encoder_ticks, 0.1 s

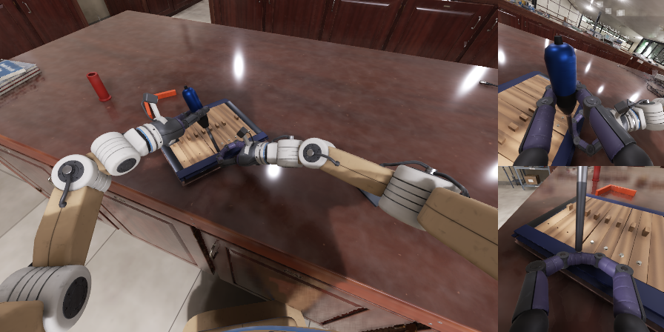R joints 53 14 -65 58 -22 2 135, 583 12 30, 51 76 -41, 83 -56 0, 0, tips 0 -4 130, 0 4 130. L joints 34 2 -7 81 -47 -19 133, 598 36 180, 66 -74 -12, -65 -65 40, 15, tips 0 -8 150, 0 -40 157. Torso joints 430. Base. Head -8 50. Camera 105 -11 534, 63 -9 -77, -14 -99 0
2654,2202,1307,2710,1801,2074,3589,0,0,-4,130,0,4,130,2431,2068,1973,2969,1516,1836,3561,15,0,-8,150,0,-40,157,430,0,0,2048,1956,2618

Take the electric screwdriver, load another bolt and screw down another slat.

2654,2202,1307,2710,1801,2074,3589,0,0,4,124,0,-9,122,2432,2068,1973,2971,1516,1834,3561,0,3,-59,107,-3,27,138,430,0,0,2048,1957,2618
